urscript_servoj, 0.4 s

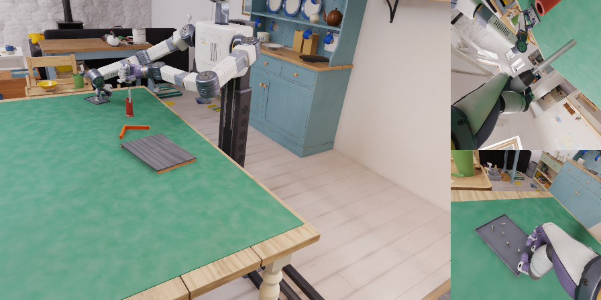R joints 39 51 -43 59 35 -105 156, 466 -616 13, 11 -23 -97, -90 -43 0, 8, tips 17 31 106, 18 64 107, 6 43 74, -10 40 66, -21 39 59. L joints 70 10 -89 99 -6 -38 -13, 573 -205 269, 96 -25 -9, 26 96 11, 0, tips 35 -63 103, 20 -38 68, 6 -37 68, -9 -33 63, -22 -31 60. Torso joints 696. Base. Camera 1368 1270 733, -66 -59 -46, -69 72 6
servoj([0.6883, 0.8975, -0.7559, 1.0259, 0.6118, -1.8400, 2.7311]) # right
rq_move(234) # right
set_thumb([0.017, 0.031, 0.106]) # right
set_index([0.018, 0.064, 0.107]) # right
set_middle([0.006, 0.043, 0.074]) # right
set_ring([-0.010, 0.040, 0.066]) # right
set_little([-0.021, 0.039, 0.059]) # right
servoj([1.2163, 0.1675, -1.5569, 1.7195, -0.1117, -0.6588, -0.2236]) # left
rq_move(255) # left
set_thumb([0.035, -0.063, 0.103]) # left
set_index([0.020, -0.038, 0.068]) # left
set_middle([0.006, -0.037, 0.068]) # left
set_ring([-0.009, -0.033, 0.063]) # left
set_little([-0.022, -0.031, 0.060]) # left
set_torso([0.696])
set_base([0.000, 0.000, 0.0000])

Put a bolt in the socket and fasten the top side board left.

servoj([0.7236, 0.8749, -0.7670, 0.9479, 0.5881, -1.8169, 2.7007]) # right
set_thumb([0.017, 0.030, 0.106]) # right
set_index([0.018, 0.063, 0.108]) # right
set_little([-0.021, 0.039, 0.060]) # right
servoj([1.2199, 0.1676, -1.5577, 1.7202, -0.1033, -0.6599, -0.2238]) # left
set_thumb([0.034, -0.066, 0.102]) # left
set_index([0.021, -0.046, 0.055]) # left
set_middle([0.006, -0.045, 0.056]) # left
set_ring([-0.010, -0.042, 0.054]) # left
set_little([-0.023, -0.041, 0.047]) # left
set_base([0.000, 0.000, 0.0003])
